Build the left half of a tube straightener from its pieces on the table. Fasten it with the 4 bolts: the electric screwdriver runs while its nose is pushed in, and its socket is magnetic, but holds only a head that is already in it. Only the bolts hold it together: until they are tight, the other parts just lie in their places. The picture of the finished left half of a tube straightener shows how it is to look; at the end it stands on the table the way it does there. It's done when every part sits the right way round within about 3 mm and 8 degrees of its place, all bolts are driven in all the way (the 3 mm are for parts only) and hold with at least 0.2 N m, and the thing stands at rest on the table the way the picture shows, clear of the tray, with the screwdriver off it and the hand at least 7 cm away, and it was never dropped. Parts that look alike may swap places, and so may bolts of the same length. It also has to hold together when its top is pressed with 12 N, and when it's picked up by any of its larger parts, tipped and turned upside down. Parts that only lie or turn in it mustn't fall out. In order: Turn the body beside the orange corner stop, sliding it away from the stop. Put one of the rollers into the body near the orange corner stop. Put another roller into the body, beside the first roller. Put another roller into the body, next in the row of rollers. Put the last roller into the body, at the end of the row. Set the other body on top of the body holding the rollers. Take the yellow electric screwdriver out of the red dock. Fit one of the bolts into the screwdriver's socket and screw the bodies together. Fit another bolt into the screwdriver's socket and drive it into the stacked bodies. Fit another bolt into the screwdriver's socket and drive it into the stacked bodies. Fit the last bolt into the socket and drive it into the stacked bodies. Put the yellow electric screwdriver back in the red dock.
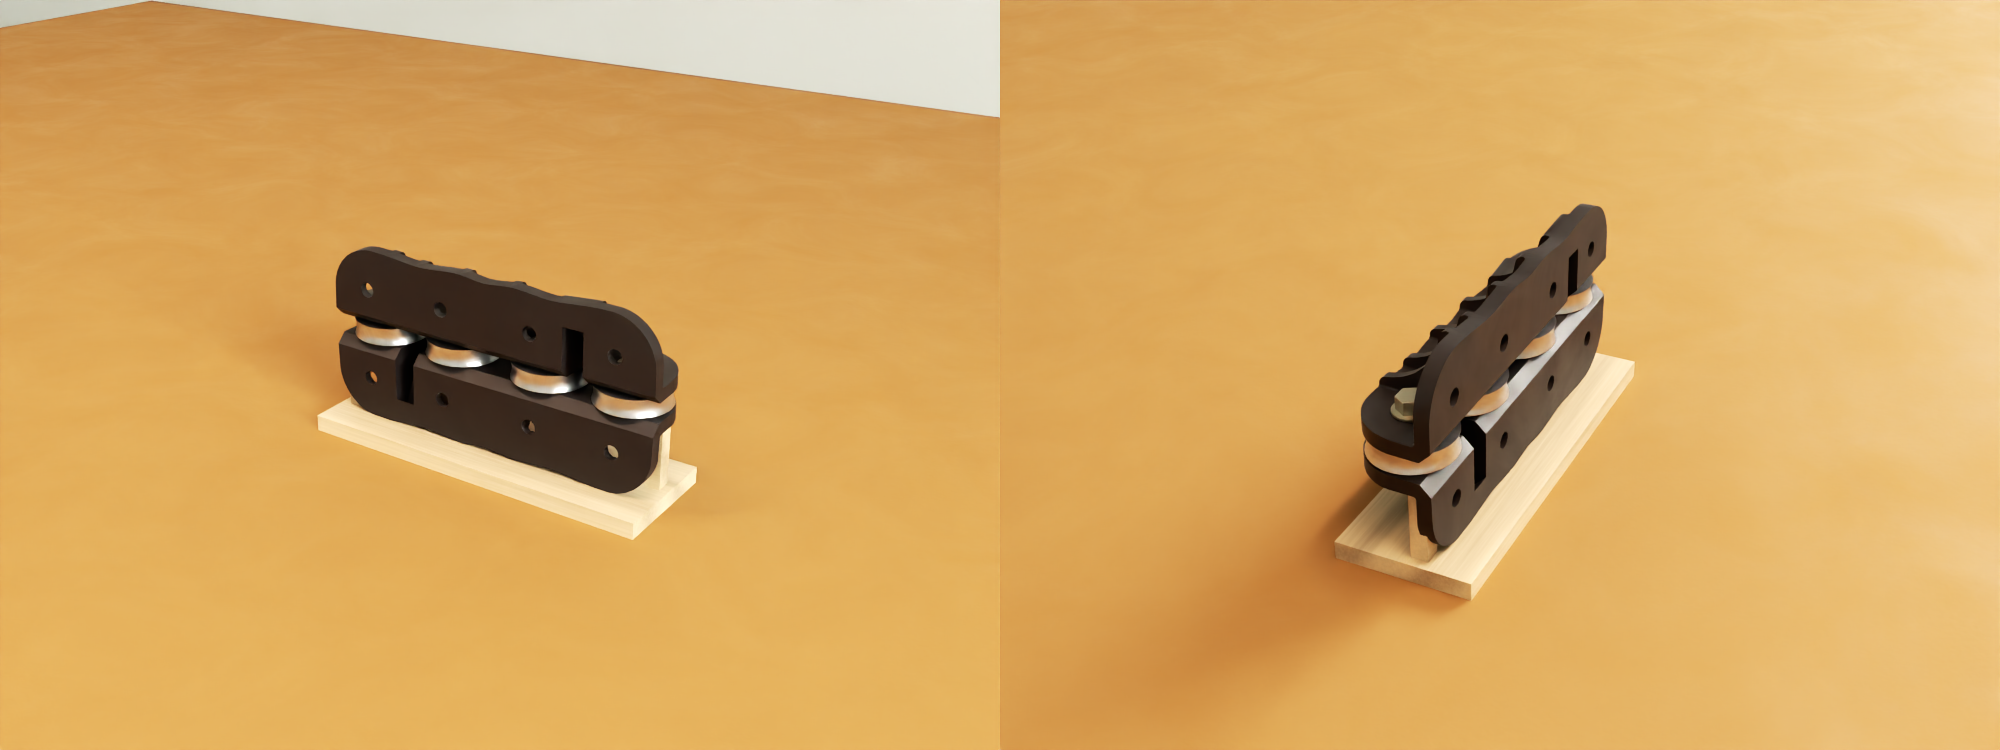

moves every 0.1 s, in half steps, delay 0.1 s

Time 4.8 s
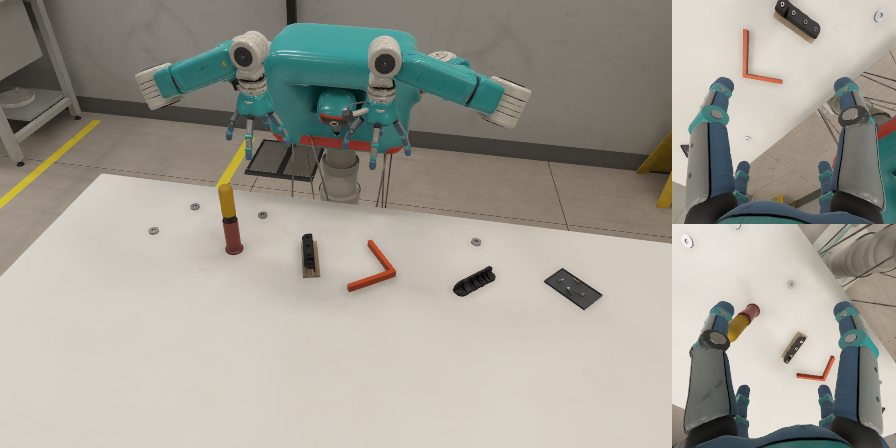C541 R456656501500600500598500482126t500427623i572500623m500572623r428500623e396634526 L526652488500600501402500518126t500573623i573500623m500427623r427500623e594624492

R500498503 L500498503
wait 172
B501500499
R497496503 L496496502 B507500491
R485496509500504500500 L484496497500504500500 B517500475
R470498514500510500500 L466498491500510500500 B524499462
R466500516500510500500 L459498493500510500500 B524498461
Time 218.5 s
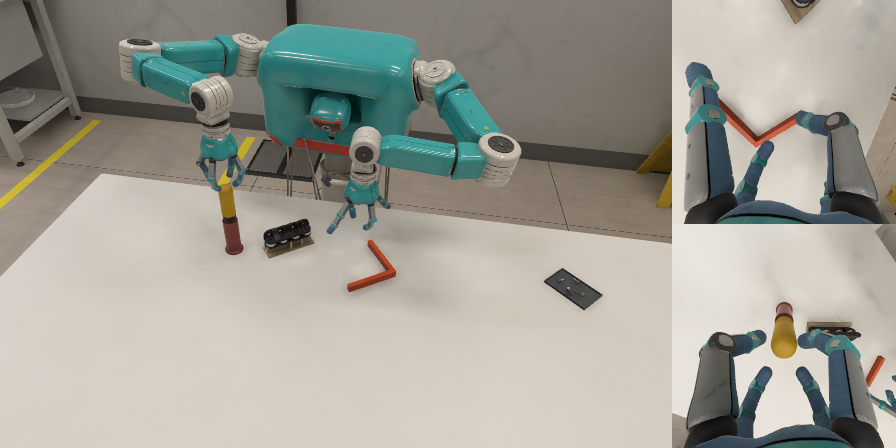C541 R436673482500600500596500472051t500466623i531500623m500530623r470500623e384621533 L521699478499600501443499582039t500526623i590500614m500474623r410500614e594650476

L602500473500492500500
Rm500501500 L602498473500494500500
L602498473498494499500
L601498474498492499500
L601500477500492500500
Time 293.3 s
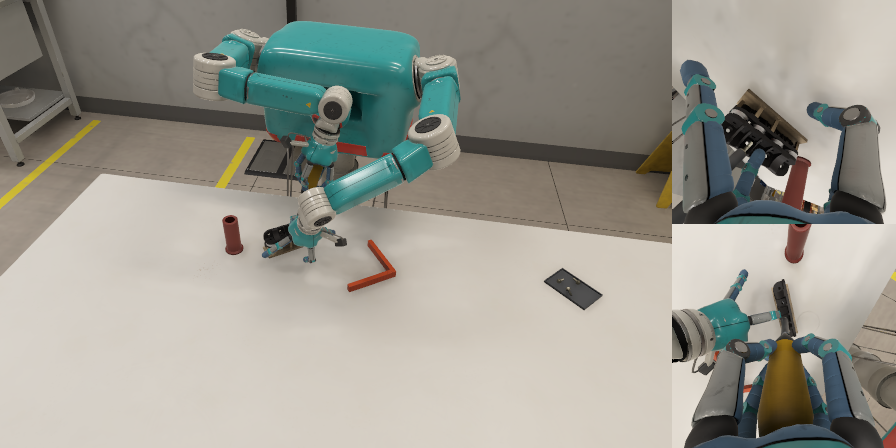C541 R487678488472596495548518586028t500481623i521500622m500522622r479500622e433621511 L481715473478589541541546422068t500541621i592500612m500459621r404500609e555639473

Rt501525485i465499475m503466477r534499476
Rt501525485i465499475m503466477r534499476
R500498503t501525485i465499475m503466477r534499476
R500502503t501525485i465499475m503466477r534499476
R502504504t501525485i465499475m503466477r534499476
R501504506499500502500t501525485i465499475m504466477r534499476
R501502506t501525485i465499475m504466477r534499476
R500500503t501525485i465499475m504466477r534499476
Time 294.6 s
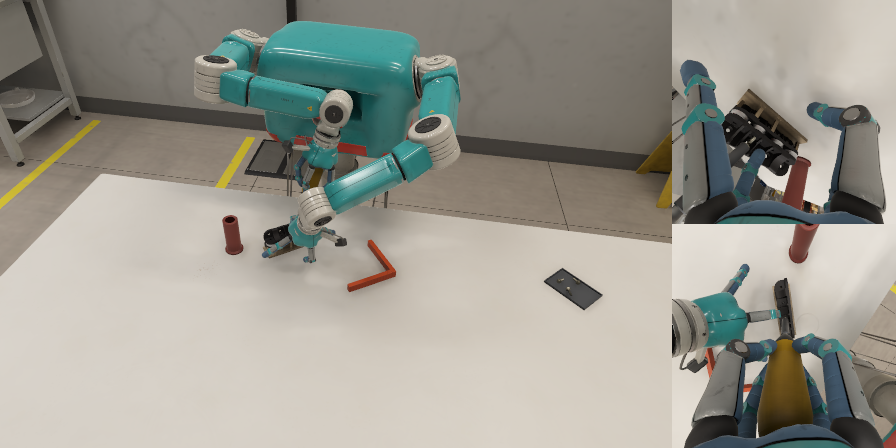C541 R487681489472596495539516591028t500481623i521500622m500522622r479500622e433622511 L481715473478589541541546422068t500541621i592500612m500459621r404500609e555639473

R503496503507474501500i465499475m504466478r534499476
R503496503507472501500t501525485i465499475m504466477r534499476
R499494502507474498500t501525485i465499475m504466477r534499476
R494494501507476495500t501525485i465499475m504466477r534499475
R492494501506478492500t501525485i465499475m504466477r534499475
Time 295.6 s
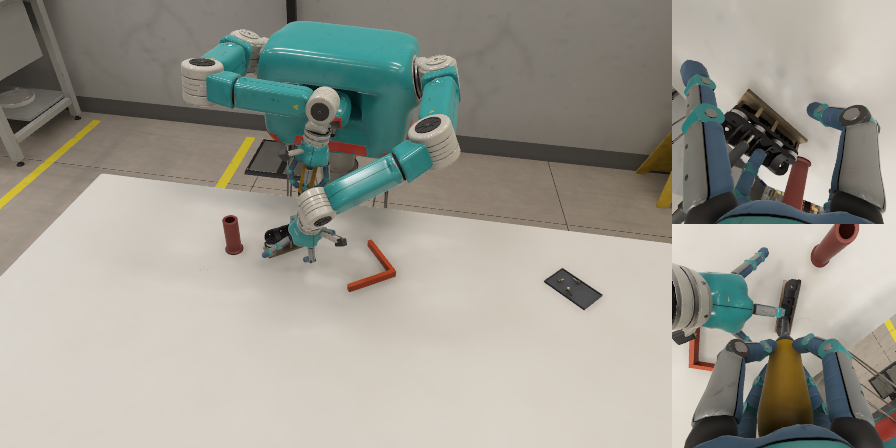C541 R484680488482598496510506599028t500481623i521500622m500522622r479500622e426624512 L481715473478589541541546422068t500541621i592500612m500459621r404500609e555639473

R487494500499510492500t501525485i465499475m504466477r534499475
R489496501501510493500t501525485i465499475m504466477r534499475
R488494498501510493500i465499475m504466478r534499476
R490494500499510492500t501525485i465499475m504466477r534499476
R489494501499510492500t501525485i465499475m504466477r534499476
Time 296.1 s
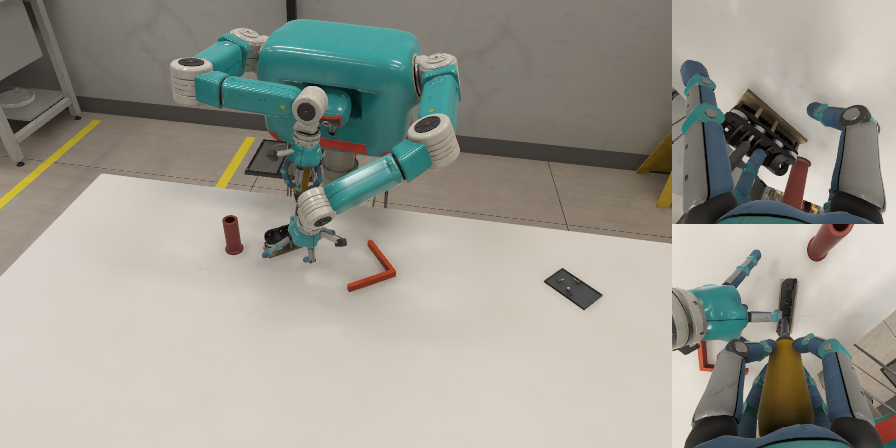C541 R481680488489599497520505598028t500481623i521500622m500522622r479500622e419624513 L481716473478589541541546422068t500541621i592500612m500459621r404500609e555638473

R489496501501510493500t501525485i465499475m504466477r534499476
R489498501501510493500i465499475m504466478r534499476
R489498501499508492500i465499475m504466478r534499476
R489496501499504492500t501525485i465499475m504466477r534499476
R489496501501500493500t501525485i465499475m504466477r534499476
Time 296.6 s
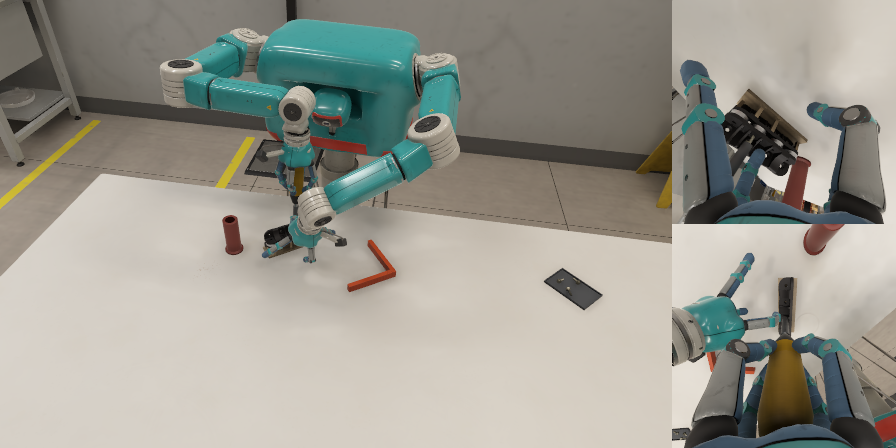C541 R478681488496600497528503596028t500481623i521500622m500522622r479500622e413626514 L481715473478589541541546422068t500541621i592500612m500459621r404500609e555638473

R494498501i465499475m504466478r534499476
R497498500501500498500i465499475m504466478r534499476
R499500502i465499475m504466478r534499476
Rt501525485i465499475m504466477r534499476
R502500501t501525485i465499475m504466477r534499476
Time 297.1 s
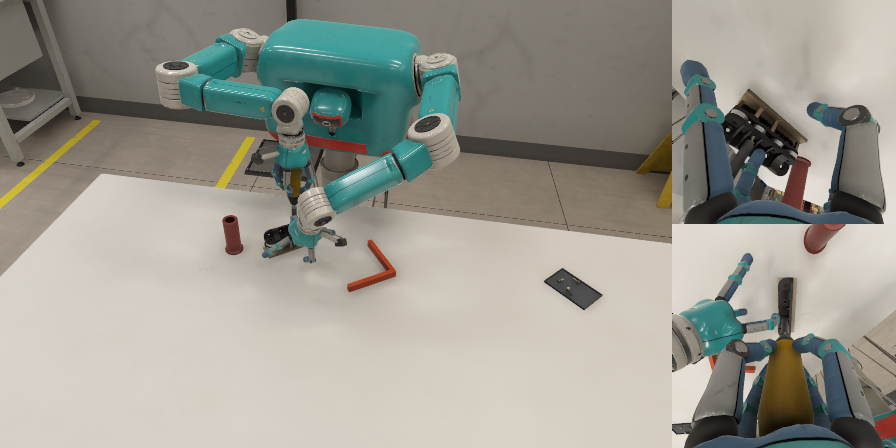C541 R477681487499600498528502596028t500481623i521500622m500522622r479500622e410628515 L481715473478589541541546422068t500541621i592500612m500459621r404500609e555638473

R502500501t501525485i465499475m504466477r534499476
Ri465499475m504466478r534499476
R500500503t501525485i465499475m504466478r534499476
Rt501525485i465499475m504466478r534499476
R500496503t501525485i465499475m504466478r534499476
Rt501525485i465499475m504466478r534499476
Ri465499475m504466478r534499476
Ri465499475m504466478r534499476
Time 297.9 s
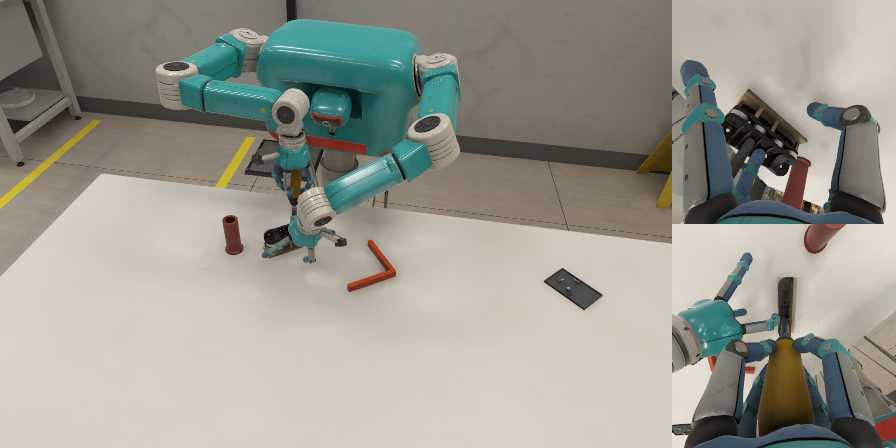C541 R477682487499600498528502596028t500481623i521500622m500522622r479500622e410628515 L481715473478589541541546422068t500541621i592500612m500459621r404500609e555638473

Ri465499475m504466478r534499476
Ri465499475m504466478r534499476
Ri465499475m504466478r534499476
Ri465499475m504466478r534499476
Ri465499475m504466478r534499476
Ri465499475m504466478r534499476
Ri465499475m504466478r534499476
Ri465499475m504466478r534499476
Ri465499475m504466478r534499476
Ri465499475m504466478r534499476
Ri465499475m504466478r534499476
Ri465499475m504466478r534499476
Ri465499475m504466478r534499476
Ri465499475m504466478r534499476
Ri465499475m504466478r534499476
Ri465499475m504466478r534499476
Ri465499475m504466478r534499476
Ri465499475m504466478r534499476
Ri465499475m504466478r534499476
Ri465499475m504466478r534499476
Ri465499475m504466478r534499476
Ri465499475m504466478r534499476
Ri465499475m504466478r534499476
Ri465499475m504466478r534499476
Ri465499475m504466478r534499476
Ri465499475m504466478r534499476
Ri465499475m504466478r534499476
Ri465499475m504466478r534499476
Ri465499475m504466478r534499476
Ri465499475m504466478r534499476
Ri465499475m504466478r534499476
Ri465499475m504466478r534499476
Ri465499475m504466478r534499476
Ri465499475m504466478r534499476
Ri465499475m504466478r534499476
Ri465499475m504466478r534499476
Ri465499475m504466478r534499476
Ri465499475m504466478r534499476
Ri465499475m504466478r534499476
Ri465499475m504466478r534499476
Ri465499475m504466478r534499476
Ri465499475m504466478r534499476
Ri465499475m504466478r534499476
Ri465499475m504466478r534499476
Ri465499475m504466478r534499476
Ri465499475m504466478r534499476
Ri465499475m504466478r534499476
Ri465499475m504466478r534499476
Ri465499475m504466478r534499476
Ri465499475m504466478r534499476
Ri465499475m504466478r534499476
Ri465499475m504466478r534499476
Ri465499475m504466478r534499476
Ri465499475m504466478r534499476
Ri465499475m504466478r534499476
Ri465499475m504466478r534499476
Ri465499475m504466478r534499476
Ri465499475m504466478r534499476
Ri465499475m504466478r534499476
Rt501525485i465499475m504466478r534499476
Rt501525485i465499475m504466478r534499476
Rt501525485i465499475m504466478r534499476
Rt501525485i465499475m504466478r534499476
Rt501525485i465499475m504466478r534499476
Rt501525485i465499475m504466478r534499476
Rt501525485i465499475m504466478r534499476
Rt501525485i465499475m504466478r534499476
Rt501525485i465499475m504466478r534499476
Rt501525485i465499475m504466478r534499476
Rt501525485i465499475m504466478r534499476
Rt501525485i465499475m504466478r533499476
Rt501525485i465499475m504466478r533499476
Rt501525485i465499475m504466478r534499476
Rt501525485i465499475m504466478r533499476
Rt501525485i465499475m504466478r533499476
Rt501525485i465499475m504466478r533499476
Rt501525485i465499474m504466477r533499476
Rt501525485i465499474m504466477r533499476
Rt501525485i465499475m504466478r533499476
Rt501525485i465499475m504466478r533499476
Rt501525485i465499475m504466478r533499476
Rt501525485i465499474m504466477r533499476
Rt501525485i465499474m504466477r533499476
Rt501525485i465499474m504466477r533499476
Rt501525485i465499475m504466478r533499476
Rt501525485i465499475m504466478r533499476
Rt501525485i465499475m504466478r533499476
Rt501525485i465499474m504466477r533499476
Rt501525485i465499474m504466477r533499476
Rt501525485i465499474m504466477r533499476
Rt501525485i465499475m504466478r533499476
Rt501525485i465499475m504466478r533499476
Rt501525485i465499474m504466477r533499476
Rt501525485i465499474m504466477r533499476
Rt501525485i465499474m504466477r533499476
Rt501525485i465499475m504466478r533499476
Rt501525485i465499475m504466478r533499476
Rt501525485i465499474m504466477r533499476
Rt501525485i465499474m504466477r533499476
Rt501525485i465499474m504466477r533499476
Rt501525485i465499475m504466478r533499476
Rt501525485i465499475m504466478r533499476
Rt501525485i465499474m504466477r533499476
Rt501525485i465499474m504466477r533499476
Rt501525485i465499474m504466477r533499476
Rt501525485i465499475m504466478r533499476
Rt501525485i465499475m504466478r533499476
Rt501525485i465499474m504466477r533499476
Rt501525485i465499474m504466477r533499476
Rt501525485i465499474m504466477r533499476
Rt501525485i465499475m504466478r533499476
Rt501525485i465499475m504466478r533499476
Rt501525485i465499474m504466477r533499476
Rt501525485i465499474m504466477r533499476
Rt501525485i465499474m504466477r533499476
Rt501525485i465499475m504466478r533499476
Rt501525485i465499475m504466478r533499476
Ri465499475m504466478r533499477
Rt501525485i465499474m504466477r533499476
Rt501525485i465499474m504466477r533499476
Rt501525485i465499474m504466477r533499476
Rt501525485i465499475m504466478r533499476
Rt501525485i465499475m504466478r533499476
Ri465499475m504466478r533499477
Rt501525485i465499474m504466477r533499476
Rt501525485i465499474m504466477r533499476
Rt501525485i465499474m504466477r533499476
Ri465499475m504466478r533499477
Rt501525485i465499475m504466478r533499476
Ri465499475m504466478r533499477
Rt501525485i465499474m504466477r533499476
Rt501525485i465499474m504466477r533499476
Rt501525485i465499474m504466477r533499476
Rt501525485i465499475m504466478r533499477
Rt501525485i465499475m504466478r533499477
Rt501525486i465499475m504466478r533499477
Rt501525485i465499474m504466477r533499476
Rt501525485i465499474m504466477r533499476
Rt501525485i465499474m504466477r533499476
Rt501525485i465499475m504466478r533499477
Rt501525485i465499475m504466478r533499477
Rt501525486i465499475m504466478r533499477
Rt501525485i465499474m504466477r533499476
Rt501525485i465499474m504466477r533499476
Rt501525485i465499475m504466478r533499477
Rt501525485i465499475m504466478r533499477
Rt501525485i465499475m504466478r533499477
Rt501525485i465499474m504466477r533499476
Rt501525485i465499474m504466477r533499476
Rt501525485i465499475m504466478r533499477
Rt501525485i465499475m504466478r533499477
Rt501525485i465499475m504466478r533499477
Rt501525485i465499474m504466477r533499476
Rt501525485i465499474m504466477r533499476
Rt501525485i465499475m504466478r533499477
Rt501525485i465499475m504466478r533499477
Rt501525485i465499475m504466478r533499477
Rt501525485i465499474m504466477r533499476
Rt501525485i465499474m504466477r533499476
Rt501525485i465499475m504466478r533499477
R502500501t501525485i465499475m504466478r533499477
R502506501t501525485i465499475m504466478r533499477
R499516502t501525485i465499475m504466478r533499477
R499522502t501525485i465499475m504466478r533499477
R497524503500500500500t501525485i466499476m504466478r533499477
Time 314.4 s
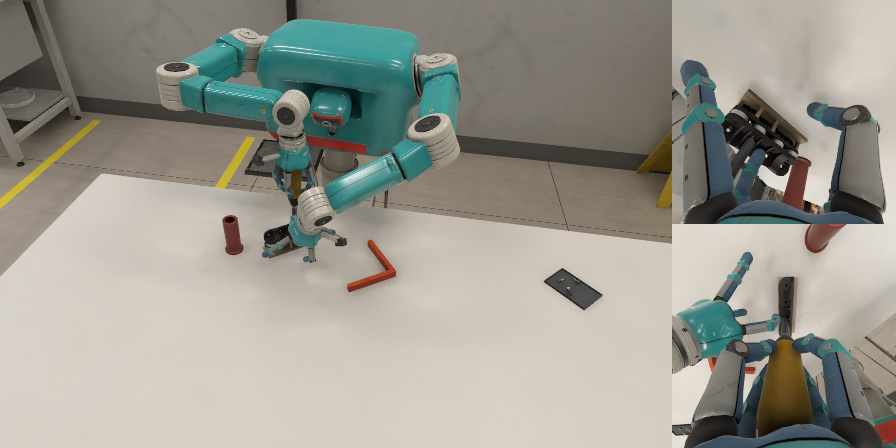C541 R477683487499600498528502596028t500481623i521500622m500522622r479500622e410629515 L481715473478589541541546422068t500541621i592500612m500459621r404500609e555638473

R497526503t500526484i467500478m500465478r534500477
R496526502501500498500t500526483
Rm500466478
R496526505
Rt500526484
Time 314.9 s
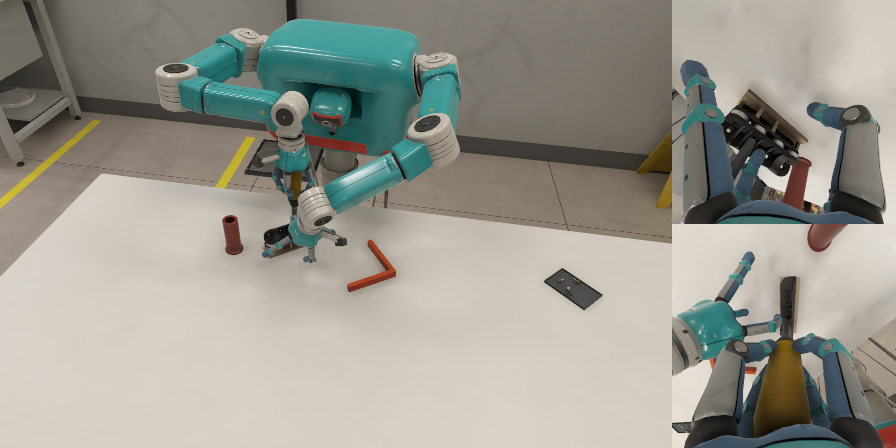C541 R477684487501600497528503596028t500481623i521500621m500522622r479500622e409630515 L481716474478589541541546421068t500541621i592500612m500459621r404500609e555638473

hold
hold
R497526503
hold
hold
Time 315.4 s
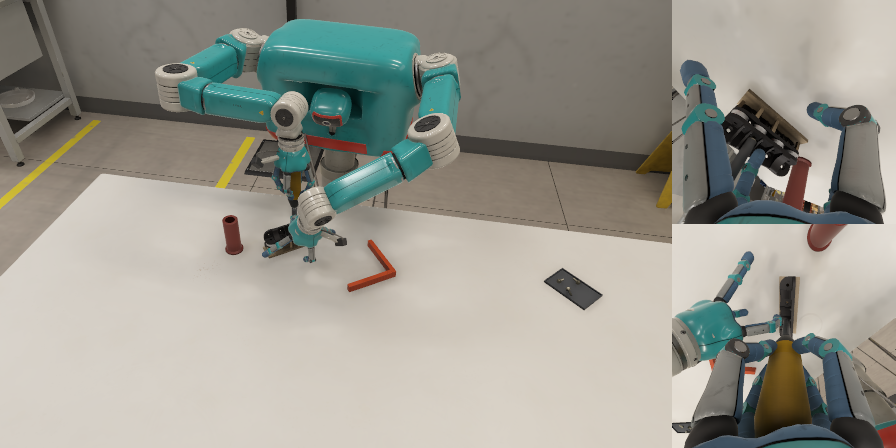C541 R477684487501600497528503596028t500481622i521500621m500522621r479500622e409630515 L481715474478589541541546421068t500541621i592500612m500459621r404500609e555638473

R497526503
hold
R497526503
hold
hold
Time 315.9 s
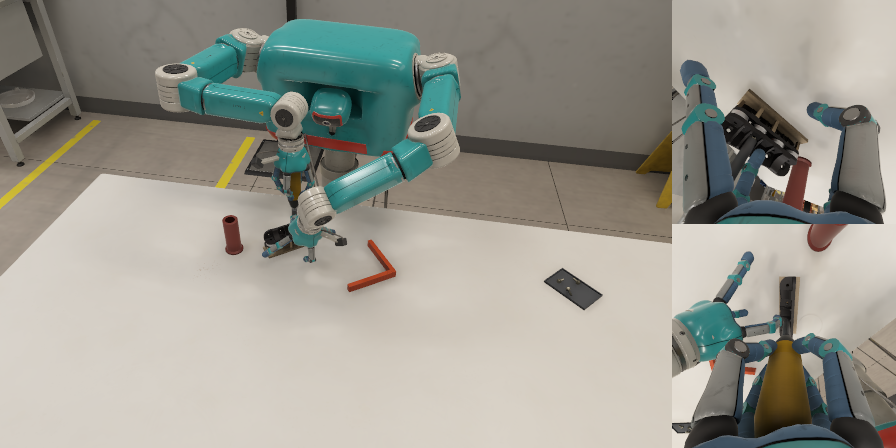C541 R477684487501600497528503596028t500481622i521500621m500522621r479500622e409630515 L481715474478589541541546421068t500541621i592500612m500459621r404500609e555638473

hold
R497526503
hold
hold
R497526503
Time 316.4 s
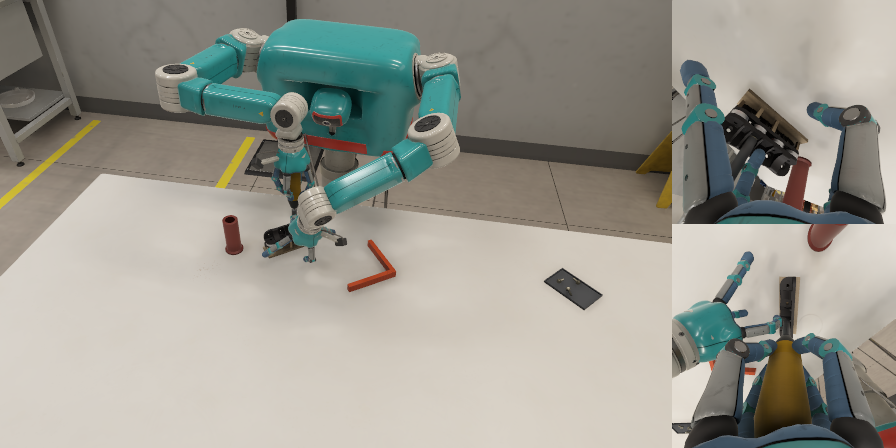C541 R477684487501600497528503596028t500481622i521500621m500522621r479500622e409630515 L481715474478589541541546421068t500541621i592500612m500459621r404500609e555638473

hold
hold
R497526503
hold
R499526504
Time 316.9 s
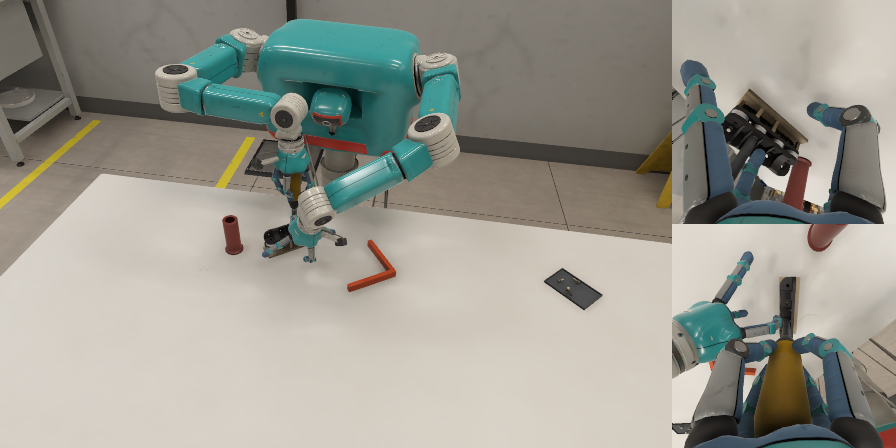C541 R477685487501600497528503596028t500481622i521500621m500522621r479500622e409630515 L481715474478589541541546421068t500541621i592500612m500459621r404500609e555638473

hold
hold
hold
hold
R497524503
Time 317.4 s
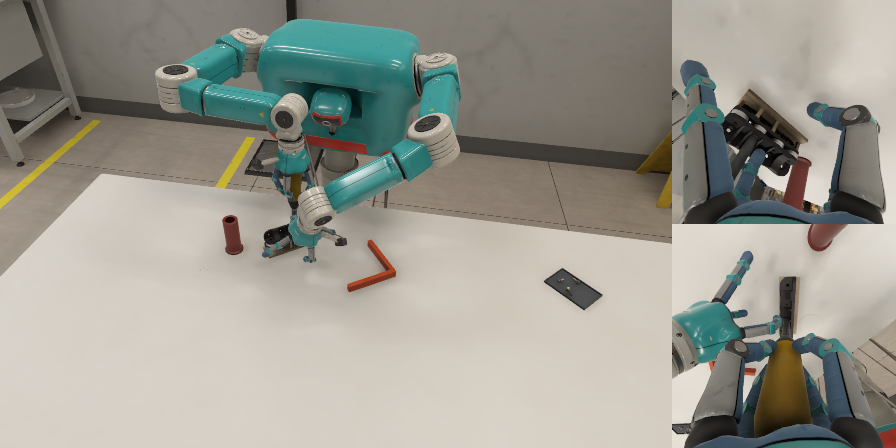C541 R477685487501600497528503596028t500481622i521500621m500522621r479500622e409630515 L481715473478589541541546421068t500541621i592500612m500459621r404500609e555638473

hold
hold
hold
hold
R497518503
R499508504
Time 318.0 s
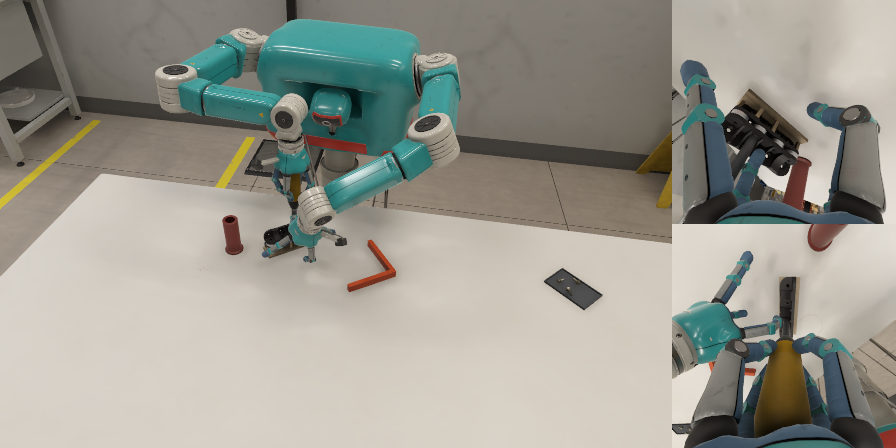C541 R477685487501600497528503596028t500481622i521500621m500522621r479500622e409630515 L481715473478589541541546421068t500541621i592500612m500459621r404500609e555638473

R499500504
R500492503
R500488503
R500492503
R499492502
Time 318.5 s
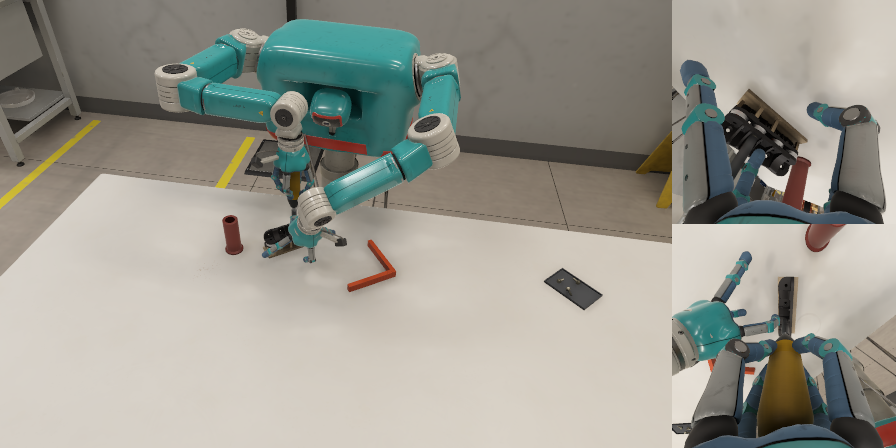C541 R477684487500600498528502596028t500481623i521500622m500523622r479500622e409630515 L481715473478589541541546422068t500541621i592500612m500459621r404500609e555638473

Ri466500477m500465477
hold
hold
hold
hold
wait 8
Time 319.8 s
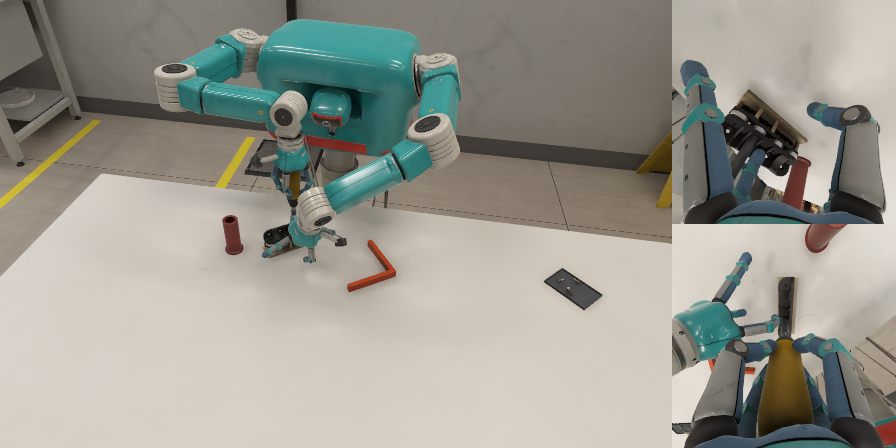C541 R476683487500600498528502596028t500481623i521500622m500522622r479500622e409629516 L481715473478589541541546422068t500541621i592500612m500459621r404500609e555638473

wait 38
Rr533500478
hold
hold
hold
hold
hold
hold
Rt500526485
hold
hold
Rt500526484
hold
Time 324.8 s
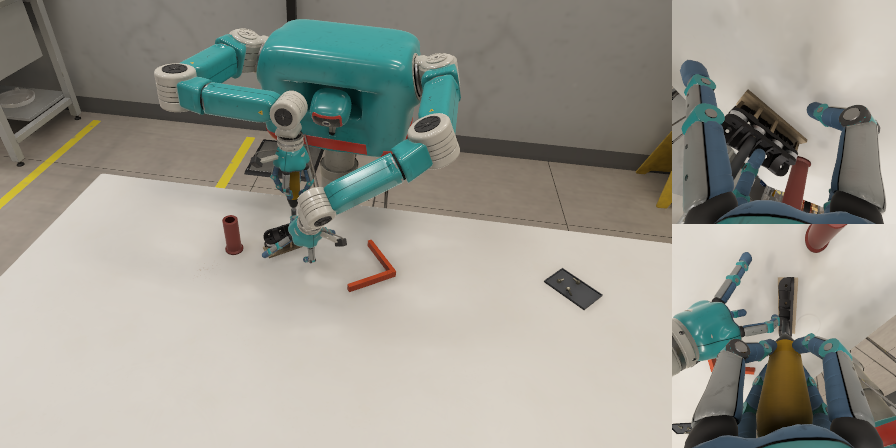C541 R476683487500600498528502596029t500481623i521500622m500522622r479500622e409629516 L481715473478589541541546422068t500541621i592500612m500459621r404500609e555638473

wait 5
Rt500523486i469500480m501468480r530500481 L496498505
Rt500520489i473500484m501472484r526500485 L484500510500502500500
Rt500518491i476500487m501475487r523500488 L476504517500504500500
Rt500516492i478500489m501477489r520500490 L482508519
Rt500515493i480500490m501479490r519500491 L490510515
Rt500514494i481500491m501480491r518500492 L498510509
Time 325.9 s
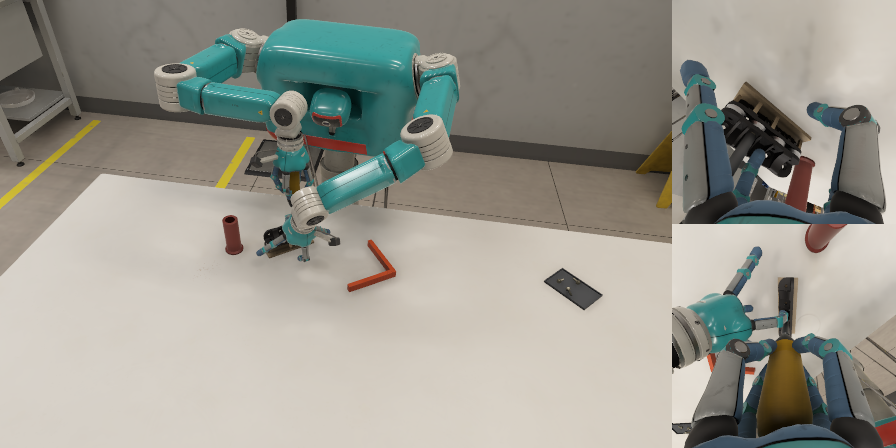C541 R476683487500600498528502596029t500480623i521500622m500523622r479500622e409629516 L477717476479589541540546421068t500541621i592500612m500459621r404500609e551640474

Rm501481491r517500492 L502510501
Rt500513494i482500491m501481491 L503510497
Rm501482492r516500493 L504510495
Ri483500492m501482492 L504508495
R502494501500498500500m501482492 L504510495
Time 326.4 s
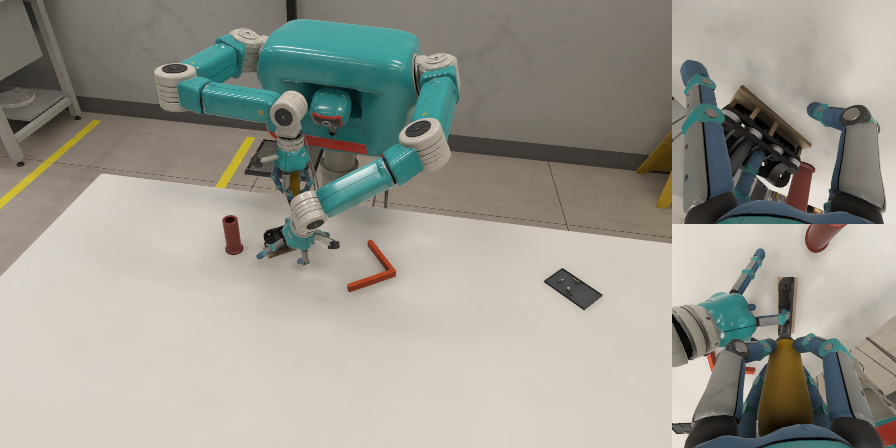C541 R476683487500600498528502596030t500480623i522500622m500523623r479500623e409629516 L477720476479588542540547421069t500541621i592500612m500458621r404500609e551642474

R502494501500492500500m501482492 Lm500504501
R500492503500490500500m501482492 Lm500507501
R499488502m501482492 Lm500508501
R499486502500498500500m501482492 Lm500510501
R502482501m501482492 Lm500511501
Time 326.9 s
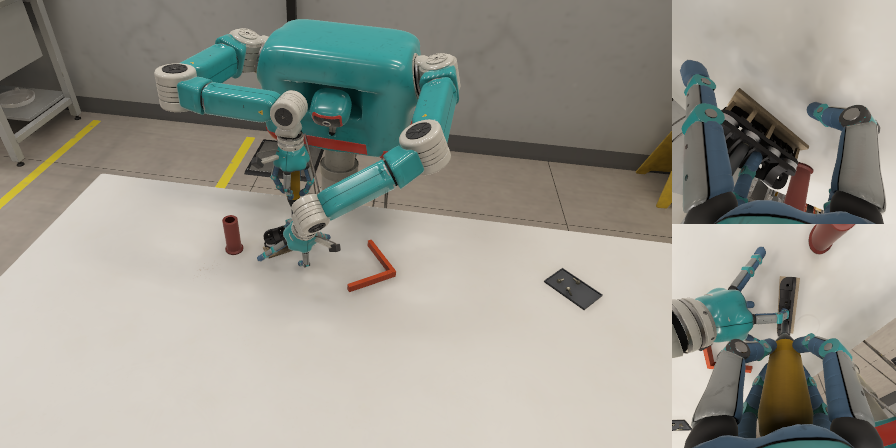C541 R477683487501600498523502597030t500480623i522500623m500523623r479500623e409629516 L477720475478588542540547421073t500541621i592500612m500454621r404500609e551643474

R500484503m501482492 Lm500511500
R499484502t500512494r515500493 Lm500512500
R499486502 Lm500513500
Lm500514500
Lm500514499
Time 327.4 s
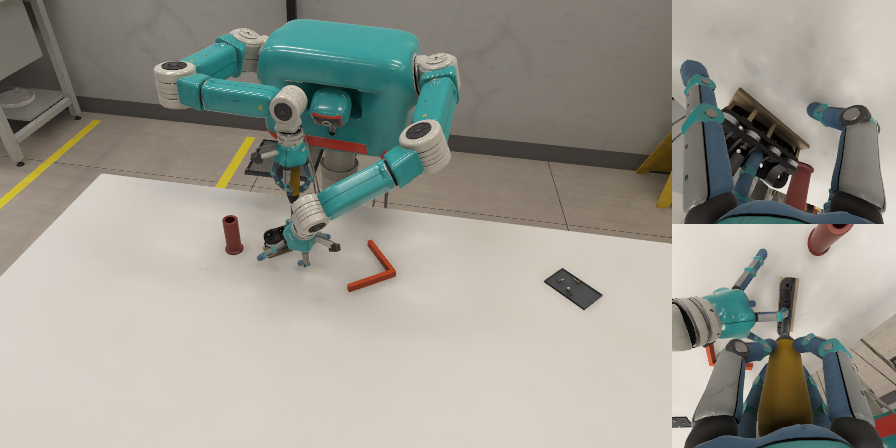C541 R476680488500600498523502597030t500480623i522500623m500523623r479500623e409628516 L477720475478588542539548421072t500541621i592500612m500455621r404500609e551643474

R500494500 Lm500515499
Lm500516499
Rt500512495
R502494501 Lm500517498
R502488501 L500502503m500517498
R500482500 L499498504m500518498
R500480500 L498494506i502500498
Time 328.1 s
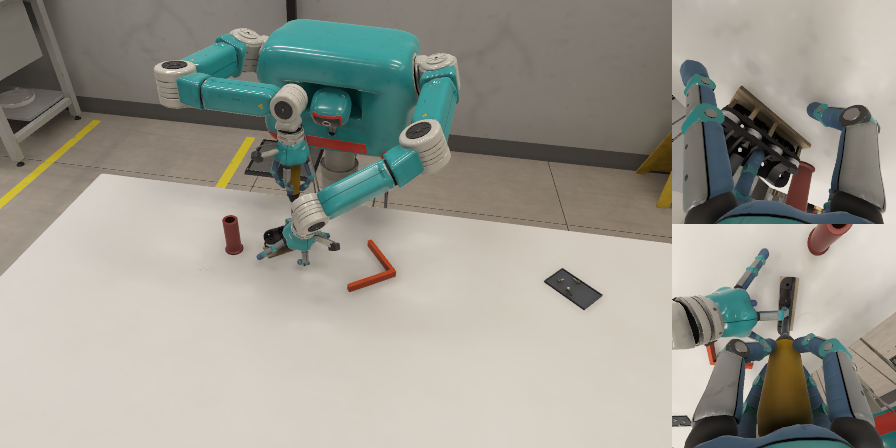C541 R477679488501600498523502597030t500480623i522500623m500523623r479500623e409627516 L477720476478588543539548422069t500541621i592500612m500458621r404500609e551643474

R500480500 L499490504
R499482502 L504484498
R500484503 L508480491i502500498m500508498
R500486503 L510480485m500498500
R500488503 L511484480m500490501
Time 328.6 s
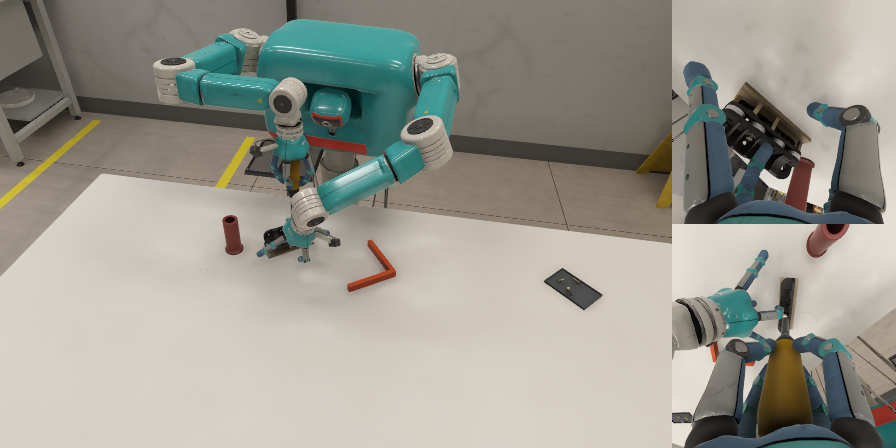C541 R477675487500600498523502597030t500480623i522500623m500523623r479500623e409626516 L477717475479589541540546421054t500541621i591500613m500473619r404500609e551640474

L508490484m500488502
Lm500490501
hold
hold
hold
hold
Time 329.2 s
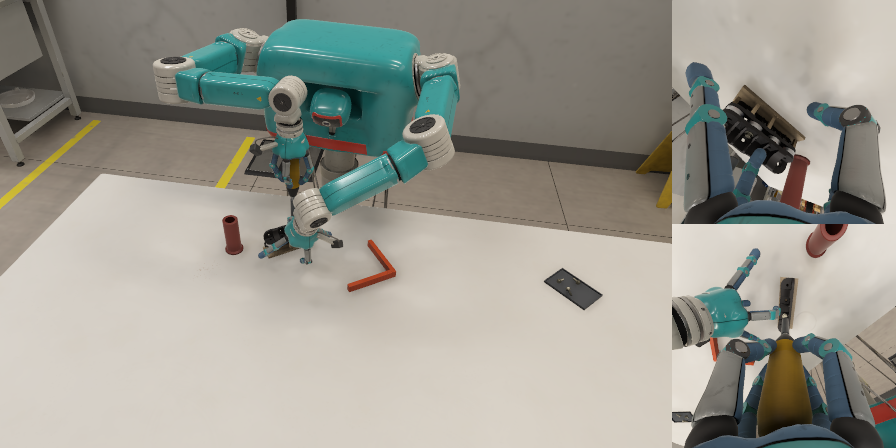C541 R476675487500600498523502597030t500480623i522500623m500523623r479500623e409625516 L479715472479589541540546421067t500541621i590500614m500460621r404500609e552639474

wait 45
Rm500482491
hold
hold
Rm500482492
hold
hold
hold
hold
hold
Rr515499493
Ri483499492r515499493
Ri483499492r515499493
Ri483499492r515499493
Ri483499492r515499493
Ri483499492r515499493
Ri483499492r515499493
Ri483499492r515499493
Ri483499492r515499493
Ri483499492r515499493
Ri483499492r515499493
Ri483499492r515499493
Ri483499492r515499493
Ri483499492r515499493
R500488500501502498500t500518491i476499487m500475486r523499488 L504490495
R498472499503506497500t500526484i466499476m500465476r534499477 L510474485
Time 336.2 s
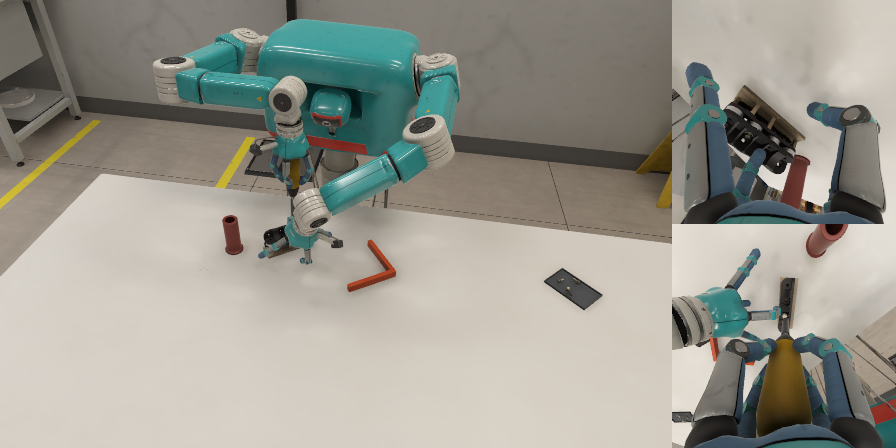C541 R476675487501600498523501597030t500480624i522500622m500523623r479500623e409625516 L479715472479589541540546421067t500541621i590500614m500460621r404500609e552639474

R494466495507512495500i465499475m500464475r534499477 L527464476499508502500t500496496i506500494m500505495
R489474491513522490500t500526484i465499476r534499477 L556466476496524505500
R486486489517528486500i466499476r534499477 L579476479495536509500t500492493m500511491
R485492487515528484500i466499476r534499477 L594486486494546511500t500490495m500502500
R485492487515530484500i466499476r534499477 L602494493494552511500t500492498i503500498m500509499r501500501
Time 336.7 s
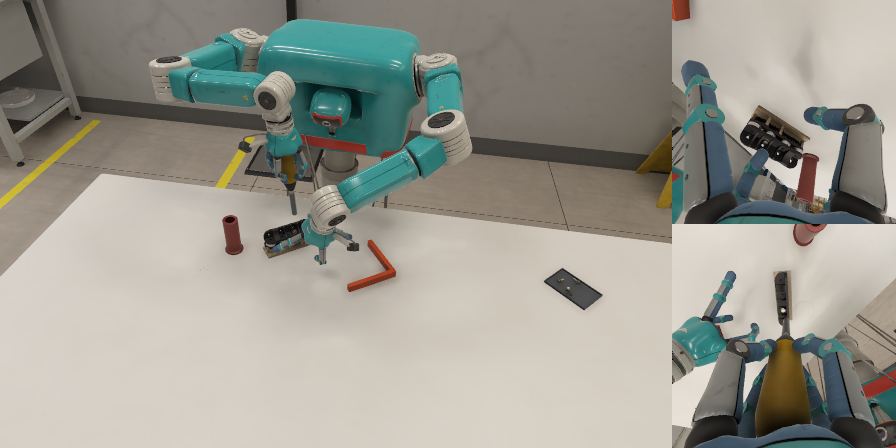C541 R474670485510599508539489591029t500481623i521500622m500522622r479500623e407625517 L492709466483589542522545414053t500534616i592500612m500468614r404500609e561635472

R485492487517530486500i466499476r534499477e482510506 L605498495494554511500t500488495i501500500m500517494r504500503
R485494487517528486500i466499476r534499477 L603500497494554511500t500491496i497500502m500518491r506500505
R486496486517528486500i466499476r534499477 L601498497494554511500t500487492i495500504m500522484r506500505
R485496487515530484500i466499476r534499477 L601496497494554511500t500491492i493500505m500513489r505500504
R486496489515530484500i466499476r534499477 L602498496494554511500t500486491m500515490r505500504
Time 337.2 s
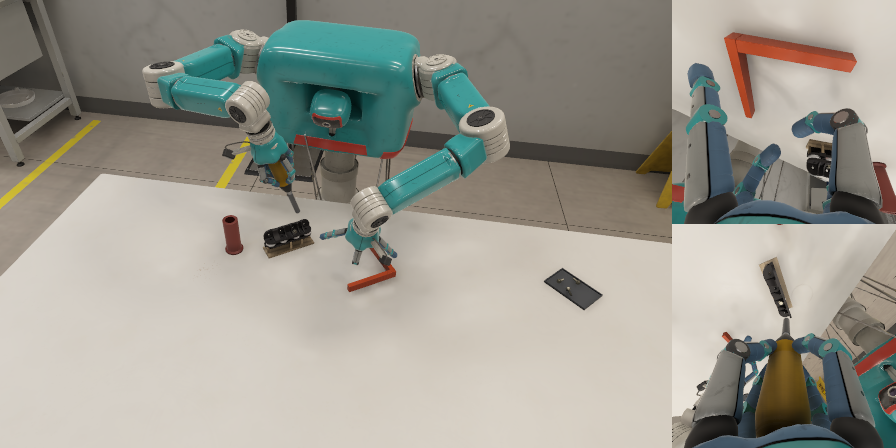C541 R470669481527594518559469574029t500481623i521500622m500522622r479500623e402629519 L520709464495591542472539412016t500518608i588500615m500489604r409500613e581633472

R485496487516530487500i466499476r534499477 L602498496494552511500t500487494m500511496r505500504e564484516
R485496487517528486500i466499476r534499477 L602498496494552511500t500491498m500508499r504500503
R483496489515528484500i466499476r534499477 L603498497494554511500t500494500m500506500
R483498489515530484500i466499476r534499477 L603498497494554511500t500506507i512500491m500491509r492500494
R485498487517530486500i466499476r534499477 L601496497494554511500m500490509
